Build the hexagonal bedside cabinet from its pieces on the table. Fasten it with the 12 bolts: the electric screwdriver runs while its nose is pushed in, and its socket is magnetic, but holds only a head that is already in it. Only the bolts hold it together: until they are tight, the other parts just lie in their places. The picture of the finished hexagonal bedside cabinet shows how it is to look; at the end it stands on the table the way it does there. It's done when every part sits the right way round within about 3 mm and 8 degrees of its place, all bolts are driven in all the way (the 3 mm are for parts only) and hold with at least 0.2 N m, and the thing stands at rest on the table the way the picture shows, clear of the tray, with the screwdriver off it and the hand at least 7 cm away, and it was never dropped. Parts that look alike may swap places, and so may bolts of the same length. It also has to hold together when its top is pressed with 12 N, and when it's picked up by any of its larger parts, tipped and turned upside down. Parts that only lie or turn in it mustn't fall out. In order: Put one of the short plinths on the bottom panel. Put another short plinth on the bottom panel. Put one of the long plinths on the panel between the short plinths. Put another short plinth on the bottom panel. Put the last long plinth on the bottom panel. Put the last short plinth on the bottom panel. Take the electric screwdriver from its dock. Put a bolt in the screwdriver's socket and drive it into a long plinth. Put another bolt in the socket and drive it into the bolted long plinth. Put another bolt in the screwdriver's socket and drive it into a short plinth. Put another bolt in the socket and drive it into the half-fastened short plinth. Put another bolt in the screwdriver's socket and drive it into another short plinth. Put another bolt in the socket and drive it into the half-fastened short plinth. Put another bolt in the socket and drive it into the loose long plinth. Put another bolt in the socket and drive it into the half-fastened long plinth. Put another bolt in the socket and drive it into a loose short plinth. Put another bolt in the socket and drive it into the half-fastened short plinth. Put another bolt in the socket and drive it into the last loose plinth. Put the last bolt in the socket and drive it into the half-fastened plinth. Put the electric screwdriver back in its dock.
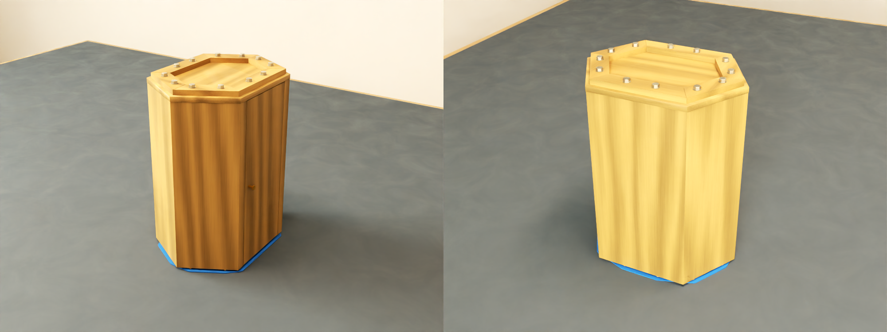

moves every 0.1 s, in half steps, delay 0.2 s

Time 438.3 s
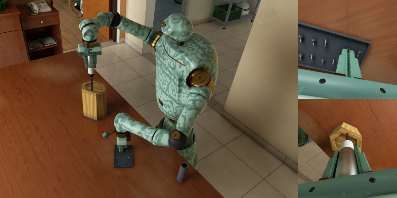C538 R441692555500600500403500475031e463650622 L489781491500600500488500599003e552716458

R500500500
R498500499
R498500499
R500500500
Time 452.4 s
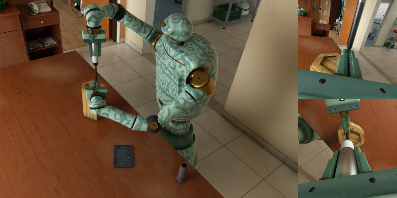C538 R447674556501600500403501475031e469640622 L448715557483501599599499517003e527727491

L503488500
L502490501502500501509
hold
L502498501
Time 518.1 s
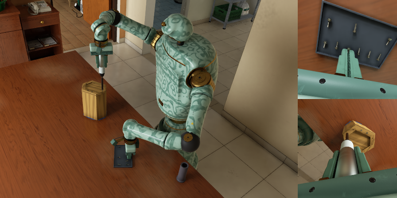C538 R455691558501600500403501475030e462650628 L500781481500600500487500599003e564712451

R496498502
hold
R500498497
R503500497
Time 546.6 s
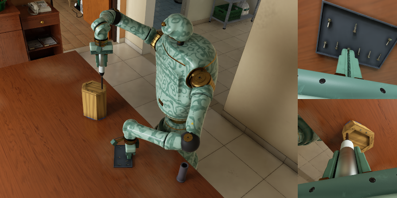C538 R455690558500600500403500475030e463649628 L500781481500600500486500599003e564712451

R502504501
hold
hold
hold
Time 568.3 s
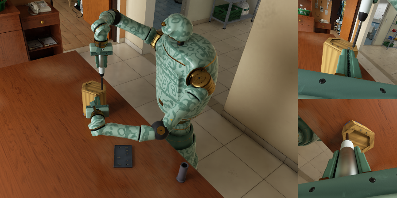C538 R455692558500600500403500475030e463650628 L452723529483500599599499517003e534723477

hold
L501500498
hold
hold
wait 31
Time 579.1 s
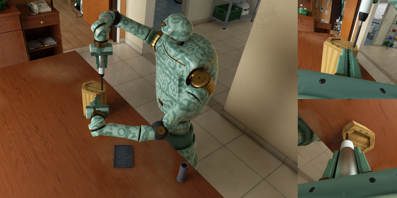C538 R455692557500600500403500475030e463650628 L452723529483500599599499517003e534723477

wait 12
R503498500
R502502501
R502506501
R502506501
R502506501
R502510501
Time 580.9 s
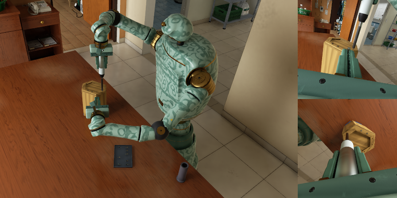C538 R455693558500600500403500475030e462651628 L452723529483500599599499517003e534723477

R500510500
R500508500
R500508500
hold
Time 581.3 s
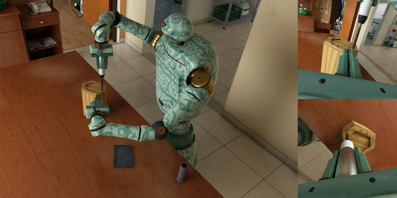C538 R455694558500600500403500475030e462651628 L452723529483500599599499517003e534723477

R500508500
hold
hold
hold
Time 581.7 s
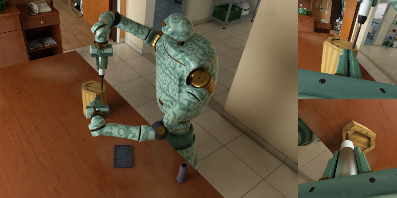C538 R455694558500600500403500475030e462652629 L452723529483500599599499517003e534723477

hold
hold
R498508499
hold
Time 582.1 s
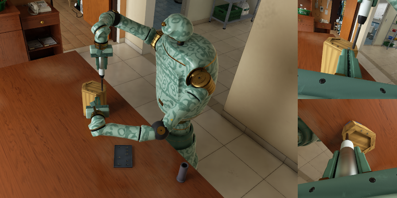C538 R455694558500600500403500475030e462652628 L452723529483500599599499517003e534723477

hold
hold
hold
hold
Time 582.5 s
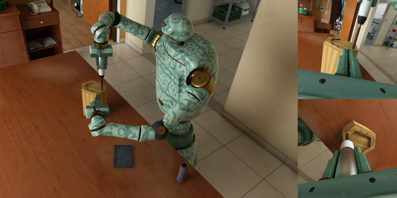C538 R455694558500600500403501475030e462652628 L452723529483500599599499517003e534723477

hold
hold
R501506498
hold
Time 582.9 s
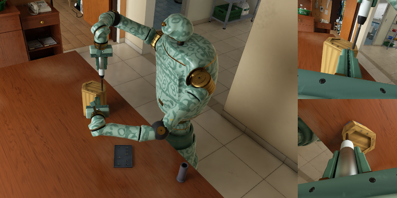C538 R455695558500600500403501475030e462652628 L452723529483500599599499517003e534723477

R502506501
hold
hold
hold
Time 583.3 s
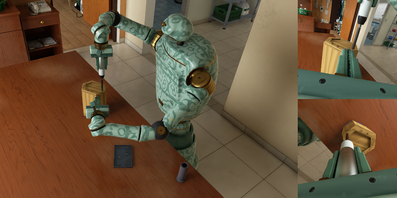C538 R455695558500600501403500475030e462652628 L452723529483500599599499517003e534723477

R500508500
hold
hold
hold
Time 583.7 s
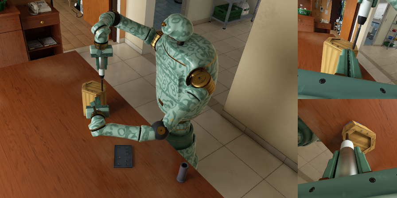C538 R455695558500600500403500475030e462652629 L452723529483500599599499517003e534723477

hold
hold
R498506499
hold
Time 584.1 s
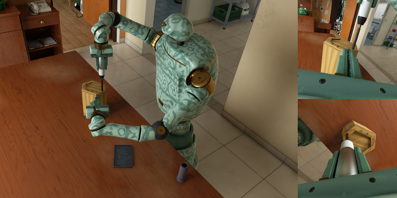C538 R455695558500600500403500475030e462652629 L452723529483500599599499517003e534723477

R500506500
hold
hold
hold
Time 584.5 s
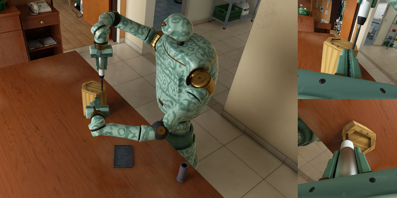C538 R455695558500600500403500475030e462652629 L452723529483500599599499517003e534723477

hold
R500506500
R500508500
hold
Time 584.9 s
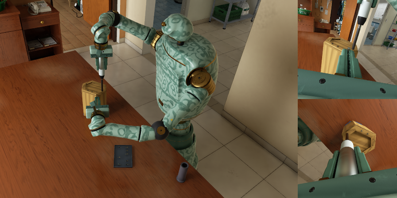C538 R455695558500600500403500475030e462652629 L452723529483500599599499517003e534723477

hold
hold
hold
hold
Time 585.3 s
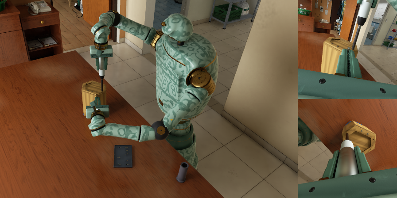C538 R455695558500600500403500475030e462652629 L452723529483500599599499517003e534723477

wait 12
R499500502
R499492502
R500482500
R500470500
R500448500 L500498506
R503436500 L500498513
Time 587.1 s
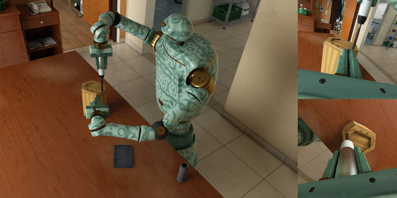C538 R455694558501600500403501475030e462652629 L452723529483500599599499517003e534723477

R500434500 L495496527
R493440496 L495494540
R480454493 L494494550
R468468491 L492494556
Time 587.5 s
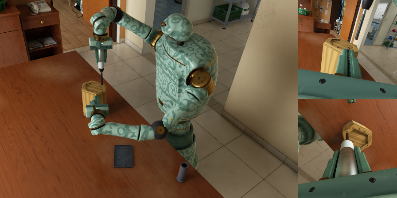C538 R454682558500600500403500475030e465644627 L451722532483500599599499517003e533724478

R467480493 L492494556e487512531
R475488495 L493494557
R488492498 L493494555
R498496499 L493494552
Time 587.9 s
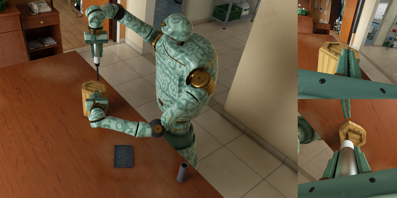C538 R449675556501600500403501475030e468640623 L450721543483500599599499517003e531726483

L495494540
L497498526
L498500514
hold
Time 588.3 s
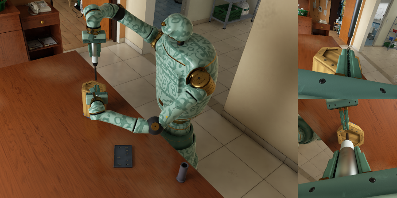C538 R447675556500600500403500475030e469640622 L448720553483500599599499517003e528727488

L502498501
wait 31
L502496501
L499488502
L497480503
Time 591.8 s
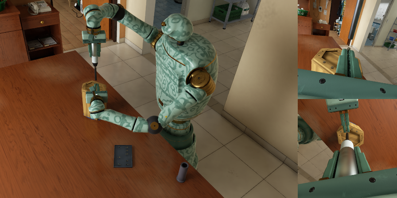C538 R447675556500600500403500475030e469640622 L448720555483500599599499517003e528727489

L499480504
L500486506
L502488504
L502490501
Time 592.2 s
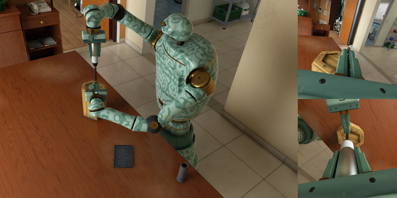C538 R447675556500600500403500475030e469640622 L447717556483500599599499517003e527726489

L502492501
L502490501
L502488501
L502486501
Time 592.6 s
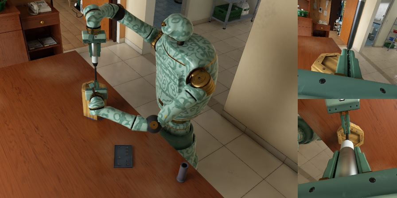C538 R447675556501600500403501475030e469640622 L447716556483500599599499517003e527725489

L502486501
L503486503
hold
hold
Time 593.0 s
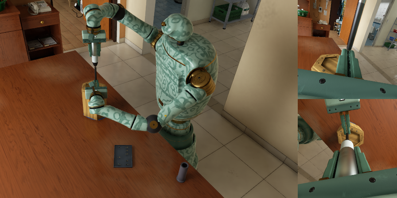C538 R447674556500600500403500475030e469639621 L447714556483501599599499517003e527725489

L503498500
L503502500
L502502501
L502502501
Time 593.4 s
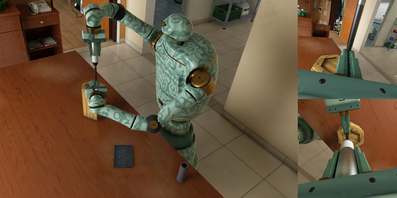C538 R447674556501600500403501475030e469639621 L447714556483501599599499517003e527725488

hold
L502500501
hold
hold
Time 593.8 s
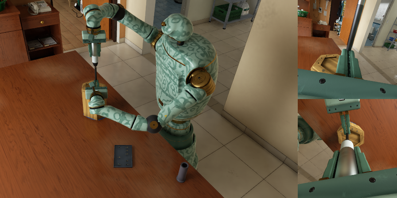C538 R447674556501600500403501475030e469639621 L447715556483500599599499517003e527725489

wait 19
L502498501500500500515
L502498501500500500512
hold
hold
L502500491
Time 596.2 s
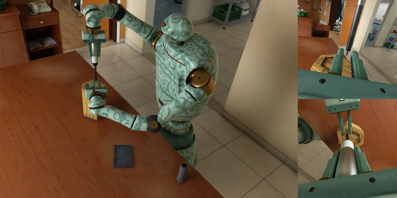C538 R447675556500600500403500475030e469640622 L447715556483500599599499517014e527725489

L502500479
L506498455
L512498429
R503498500 L521508416494500492497
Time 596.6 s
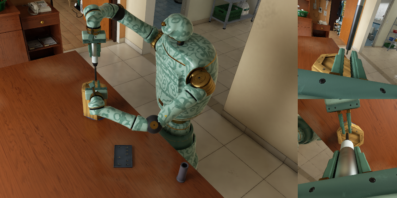C538 R447675556500600500403500475030e469640622 L447715554483500599599499517014e527725488

R505504497 L528522414484498481496
R508512496 L535534422475496468500
R511522496 L538544427466492456497
R511528496 L541552430462490452500
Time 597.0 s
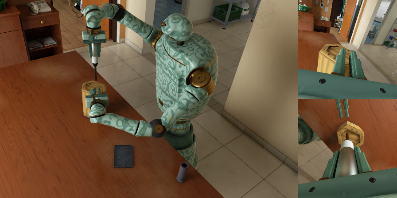C538 R447675555500600500403500475030e468640622 L451717538482506598598493518010e532722478

R507530498e485526503 L542556431459488452505
R504528498 L541554430459484452500
R504526501 L541554430461480454500
R504516501 L544552430459476455500
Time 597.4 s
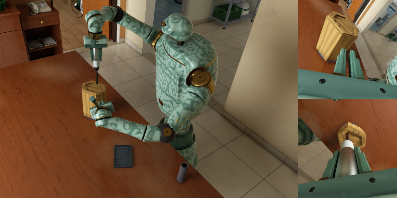C538 R449681554500600500403500475030e466644622 L459727523482537591590468530009e540716465

R504506501 L548552428460474458500
L546552424457472461500e533474470
L545554422457470464500
L542552423457466467500
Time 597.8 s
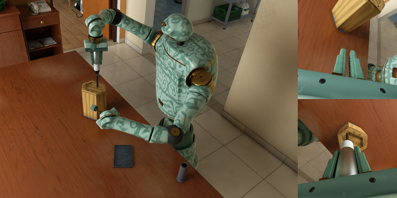C538 R449685554500600500403500475030e464647623 L468739508485566573569454556009e548709456

L543550421458464470500
R502496501 L543548424456462471500
L542546425455460475500
L541546427457460479500
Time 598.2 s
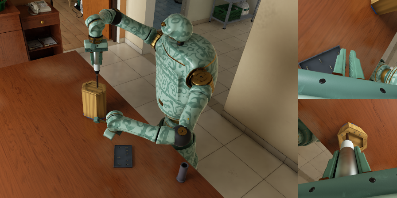C538 R449686554500600500403500475030e464647623 L478750491490588546541461583009e554704451

L540544431457460482500
L533544442462466486500
L525546455472474490500
L516550472484484494500
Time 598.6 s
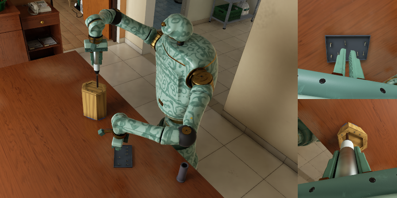C538 R449685554500600500403500475030e464647623 L486760475496599515508486599009e558701449

L508554488491494498500
L503546497
L503532503
L502516501500500500500
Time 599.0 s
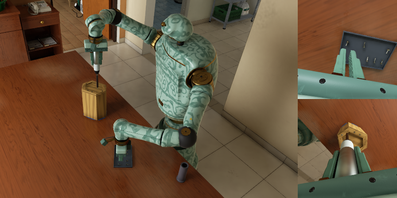C538 R449685554500600500403500475030e464647623 L490771468500600500495500600009e559704449

hold
hold
hold
hold
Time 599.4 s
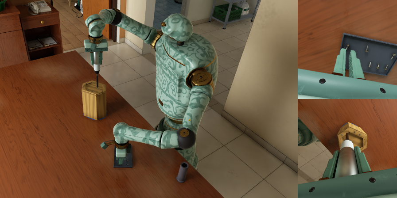C538 R449685554500600500403500475030e464647623 L490776468500600500495500600009e558706450

hold
hold
hold
hold
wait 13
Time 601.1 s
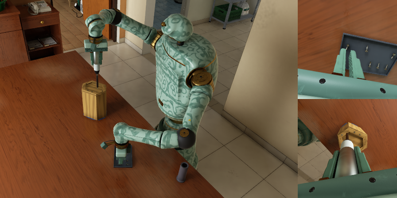C538 R449685554500600500403500475030e464647623 L490776468500600500495500600009e558706450

hold
hold
hold
hold
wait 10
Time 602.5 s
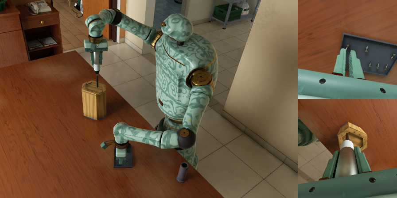C538 R449685554500600500403500475030e464647623 L490776468500600500495500600009e558706450

hold
hold
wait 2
R503502500 L502504501
R504510498 L502512501
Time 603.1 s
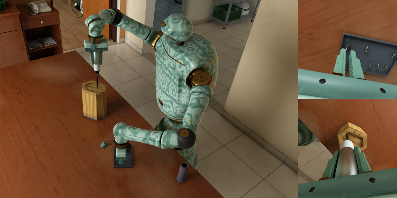C538 R449685554500600500403500475030e464647623 L490776468500600500495500600009e558706450

R504516498 L503516500
R501516498 L503516500
R501512498 L503512500
R503508500 L502510501
